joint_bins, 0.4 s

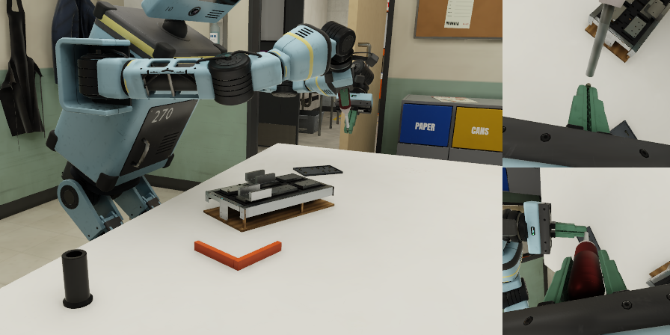R joints 119 -3 -67 58 -82 73 39, 581 163 289, 0 66 -75, 33 -71 -62, 34. L joints 102 52 -63 79 -67 85 -65, 579 278 178, 0 -63 -78, -100 0 0, 2. Torso joints 373. Base. Camera 851 -1163 422, -37 89 -25, 92 39 2

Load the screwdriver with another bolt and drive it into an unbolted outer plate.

127 127 128 126 128 127 127 1 128 128 128 128 128 128 128 0 128 128 128 128
